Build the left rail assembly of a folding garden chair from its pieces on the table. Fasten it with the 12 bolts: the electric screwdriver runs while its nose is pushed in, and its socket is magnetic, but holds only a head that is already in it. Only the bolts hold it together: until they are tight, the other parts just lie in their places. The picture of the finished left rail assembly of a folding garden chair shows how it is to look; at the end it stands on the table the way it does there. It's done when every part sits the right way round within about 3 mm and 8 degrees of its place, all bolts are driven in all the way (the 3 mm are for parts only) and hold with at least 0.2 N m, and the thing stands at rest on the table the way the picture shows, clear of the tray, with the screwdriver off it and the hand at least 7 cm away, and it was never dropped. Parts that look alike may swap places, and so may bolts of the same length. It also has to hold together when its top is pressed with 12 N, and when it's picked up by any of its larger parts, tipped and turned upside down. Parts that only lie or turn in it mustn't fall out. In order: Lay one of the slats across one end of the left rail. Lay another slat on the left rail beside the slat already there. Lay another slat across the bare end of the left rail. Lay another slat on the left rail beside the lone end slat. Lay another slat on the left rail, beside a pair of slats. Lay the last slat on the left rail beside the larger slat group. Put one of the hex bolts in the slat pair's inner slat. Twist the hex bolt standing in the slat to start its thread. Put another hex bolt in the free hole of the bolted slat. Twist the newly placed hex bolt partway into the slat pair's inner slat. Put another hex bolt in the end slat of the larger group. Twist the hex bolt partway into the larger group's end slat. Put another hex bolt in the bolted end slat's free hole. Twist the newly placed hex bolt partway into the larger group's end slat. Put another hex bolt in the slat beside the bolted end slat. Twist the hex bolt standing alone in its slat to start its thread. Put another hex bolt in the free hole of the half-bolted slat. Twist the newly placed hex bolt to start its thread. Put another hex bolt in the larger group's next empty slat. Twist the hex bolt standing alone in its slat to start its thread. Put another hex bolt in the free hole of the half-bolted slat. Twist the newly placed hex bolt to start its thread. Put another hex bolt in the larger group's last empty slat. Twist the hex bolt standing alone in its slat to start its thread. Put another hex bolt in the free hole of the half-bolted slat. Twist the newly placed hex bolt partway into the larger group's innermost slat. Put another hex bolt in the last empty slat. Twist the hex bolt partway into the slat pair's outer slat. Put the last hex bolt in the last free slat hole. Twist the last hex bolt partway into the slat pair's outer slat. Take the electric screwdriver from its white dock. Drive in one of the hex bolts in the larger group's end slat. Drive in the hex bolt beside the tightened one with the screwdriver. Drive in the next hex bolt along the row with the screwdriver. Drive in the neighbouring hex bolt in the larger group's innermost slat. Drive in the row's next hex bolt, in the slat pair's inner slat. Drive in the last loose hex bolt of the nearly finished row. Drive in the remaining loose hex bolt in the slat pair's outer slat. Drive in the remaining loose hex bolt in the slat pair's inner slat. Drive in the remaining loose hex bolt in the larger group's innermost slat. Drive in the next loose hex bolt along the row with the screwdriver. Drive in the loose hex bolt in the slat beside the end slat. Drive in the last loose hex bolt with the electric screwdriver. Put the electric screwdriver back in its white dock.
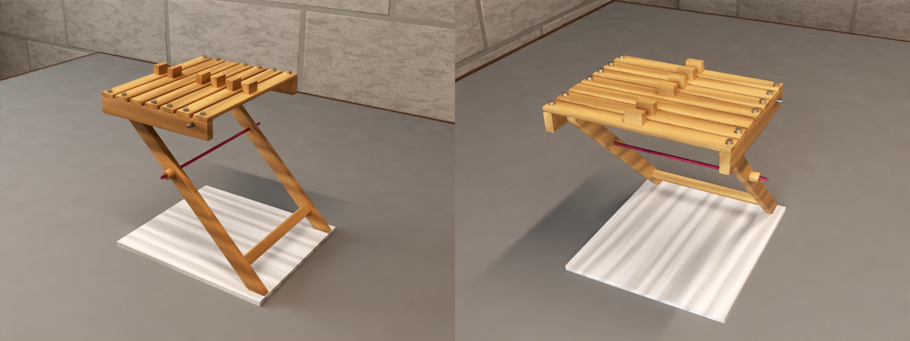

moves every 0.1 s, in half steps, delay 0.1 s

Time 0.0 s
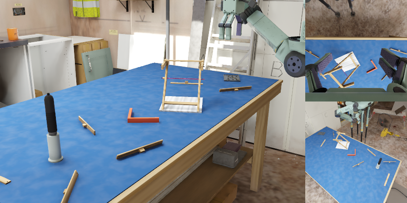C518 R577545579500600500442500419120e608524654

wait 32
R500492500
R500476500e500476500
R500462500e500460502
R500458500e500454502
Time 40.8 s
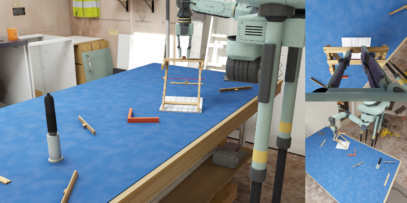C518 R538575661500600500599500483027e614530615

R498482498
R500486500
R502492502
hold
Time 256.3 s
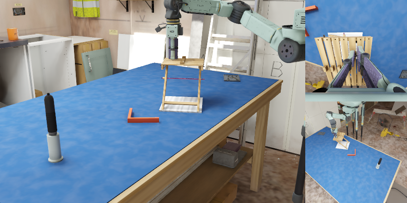C518 R524577657500600500518500598007e608528688

hold
hold
hold
hold
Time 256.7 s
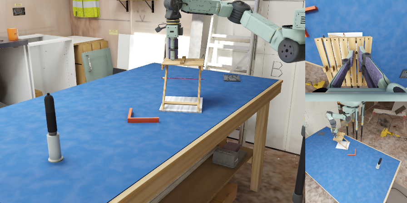C518 R525576656500600500519500598013e608528688

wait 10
R500498500
hold
R500494500500498500500
R500492502500492500500
R500490502500480500500
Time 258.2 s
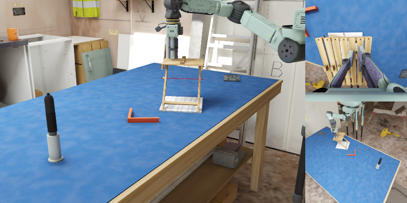C518 R524575657500600500516500599013e608528688

R502492502500468500500
R502496502500450500500
R502498504500434500500
R502500504500424500500
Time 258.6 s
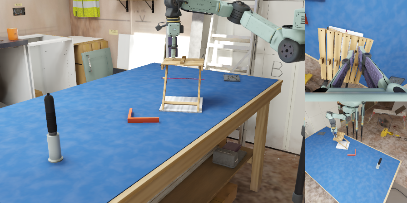C518 R525574657500600500489500599013e608529688

R504500504500420498500
R504500502500418500500
R502500502500416500500
R502502504502418500500
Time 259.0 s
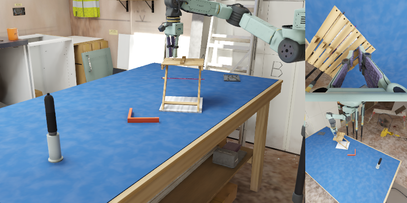C518 R525574658500600500436500577013e607532689

R502502504502420500500
R502500502500430500500
R502500502500442498500
R502500500500460498500
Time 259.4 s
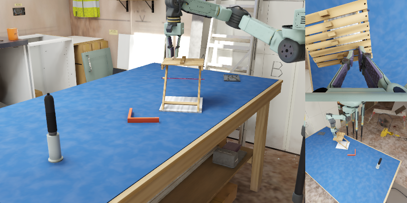C518 R526574658501600501404500528013e607536691

R500500500500476500500
R500500502500488500500
hold
R500500500
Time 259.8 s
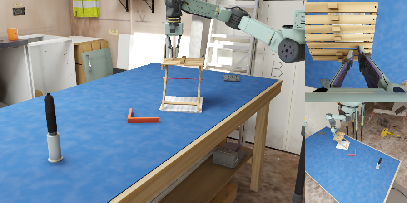C518 R526574659501600501401501516013e606536691

hold
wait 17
R498502500
R498504500500500502500
R498506500
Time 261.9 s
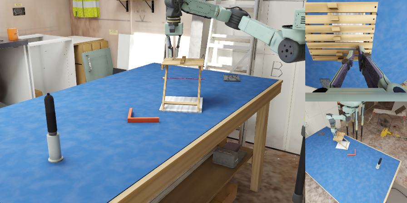C518 R526574658501600501401501517013e606536691

R498504500
R496504500500502500500
R496506498
R498508500
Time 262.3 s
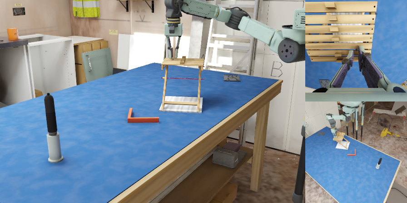C518 R525575658500600501402500517013e606537691

R500508500
hold
R500504500
hold
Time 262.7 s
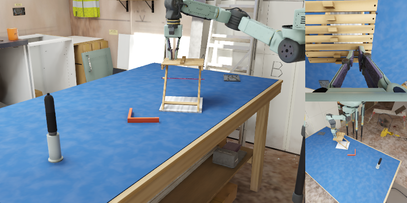C518 R525577658500600501402500518013e606538691

R500504500
hold
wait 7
R500504500500500500488
hold
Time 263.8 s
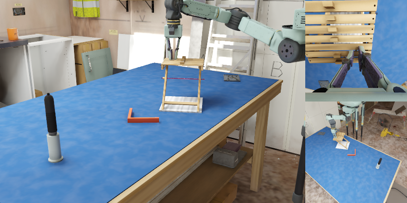C518 R525577658500600500402500518013e606538691

hold
hold
hold
hold
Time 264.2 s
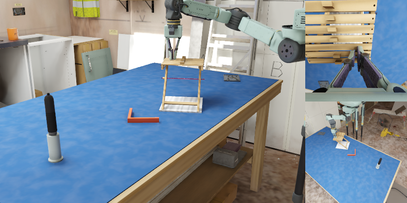C518 R525577659499600500402499518005e606538691

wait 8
R500498500
R500494500
R500488498
R500484498
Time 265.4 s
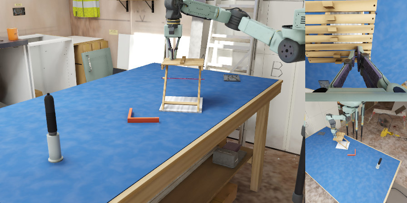C518 R525576659500600500402500518005e606538691

R500486500
R500488502
R498488502500498500500
R494486502502492500500
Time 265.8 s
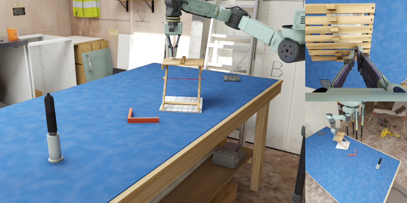C518 R525573659500600500402500517005e606536690

R488488504502484500500
R482492508502478500500
R476498510502472500500
R474500512502468500500
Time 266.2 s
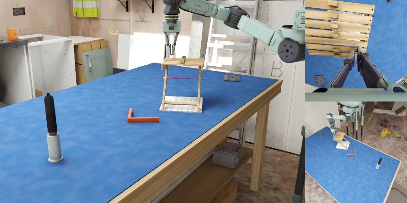C518 R522571660500600501400500505005e604535689

R474502512502468498500
R476500512502470500500
R480500508502474500500
R484500506502480500500
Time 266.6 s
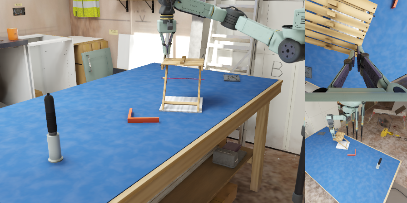C518 R517571662500600502402500482005e600536685

R490502504500488500500
R496500502
hold
hold
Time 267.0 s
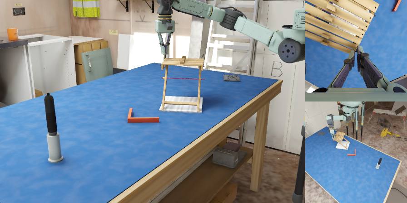C518 R515571663500600502403500475005e598536684

hold
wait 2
Re504488498
hold
R500500500
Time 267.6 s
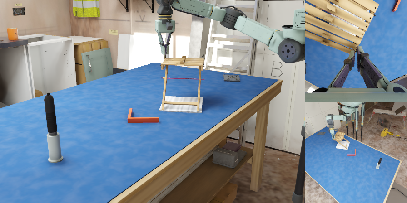C518 R515571663500600503403501475005e599535684

hold
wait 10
R500504500
R500506498
R500510498500500498500
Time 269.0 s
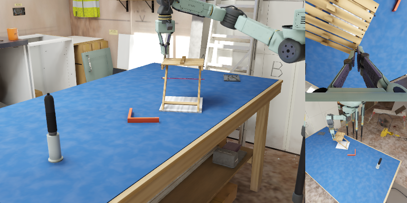C518 R515572663500600502403500475005e599535684

R500510498
R500508498
R500506498
R500504500
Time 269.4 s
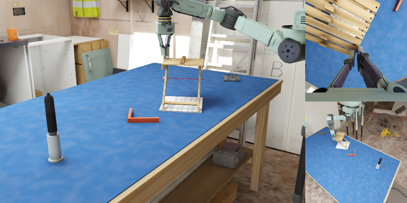C518 R515574662501600502403501475005e599536684

R500506500
R500506500
hold
hold
hold
hold
hold
R500504500
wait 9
R500502500
R500500500
hold
R500498500
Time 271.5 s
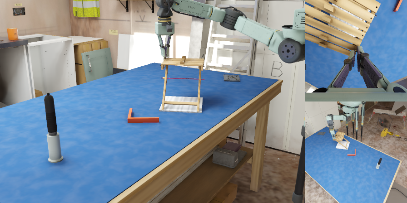C518 R515574662501600502403501475005e599536684

R498500502
hold
R502502500
hold
R502502498
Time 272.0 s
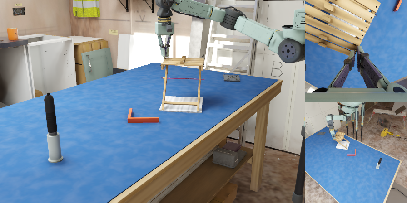C518 R515574662501600502403501475005e599536684

R498502498
hold
R498502500
R498502502
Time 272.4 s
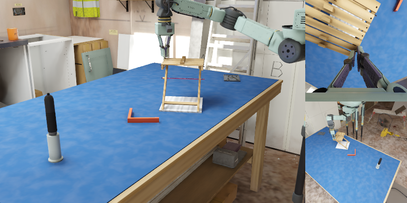C518 R515574662501600502403501475005e598536684

R500504502
R502502502
R504502502
R502502498
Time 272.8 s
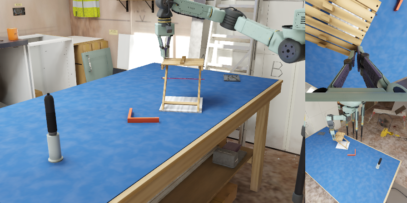C518 R515575663501600502403501475005e599537685

hold
R498502496
R498502498
R498504502
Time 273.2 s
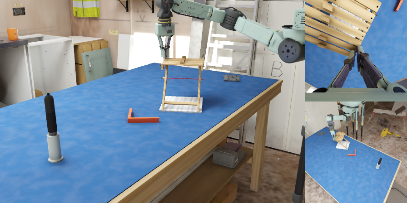C518 R515575662501600502403501475005e599537684

hold
R500502502
hold
hold
